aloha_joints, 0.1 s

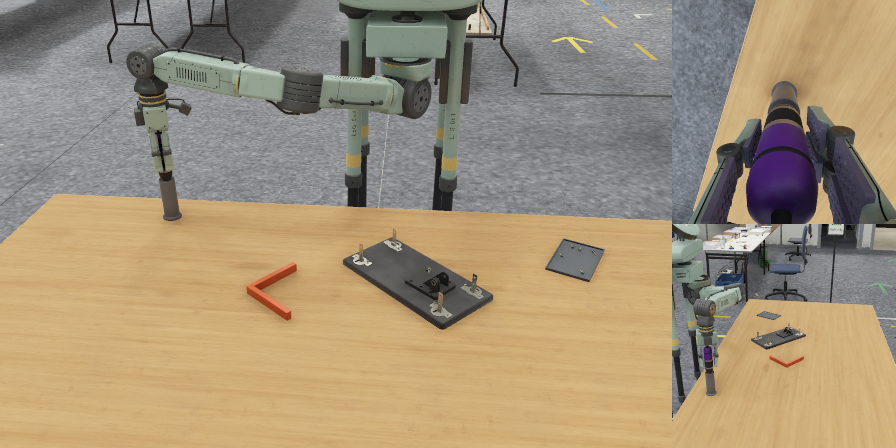R joints 35 105 90 65 -104 -96 -33, 453 -586 161, -1 0 -100, 93 38 -1, 43. Torso joints 610. Base. Camera 1823 -4 788, -86 -10 -50, -11 99 -1
[0.615, 1.827, 1.570, 1.137, -1.812, -1.677, -0.583, 0.36, 0.610, 0.000, 0.000, 0.000]

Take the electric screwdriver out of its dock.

[0.615, 1.827, 1.570, 1.138, -1.812, -1.678, -0.582, 0.16, 0.610, 0.000, 0.000, 0.000]
